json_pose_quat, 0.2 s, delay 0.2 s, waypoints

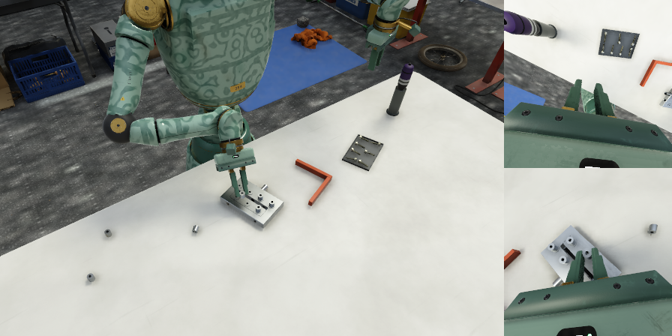R 467 -189 66, 64 -19 -74, -27 -96 1, 15. L 400 361 267, 0 0 -100, 30 -95 -1, 24. Base. Camera 1048 -539 911, -56 37 -74, 55 83 0
{"right": {"position": [0.467, -0.189, 0.066], "rotation": [0.054, 0.926, -0.123, 0.353], "gripper": 0.015}, "left": {"position": [0.400, 0.361, 0.267], "rotation": [0.003, -0.989, -0.150, 0.001], "gripper": 0.024}, "base": [0.000, 0.000, 0.000]}

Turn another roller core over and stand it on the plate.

{"right": {"position": [0.474, -0.179, 0.046], "rotation": [0.057, 0.907, -0.117, 0.400], "gripper": 0.000}, "left": {"position": [0.399, 0.360, 0.267]}}
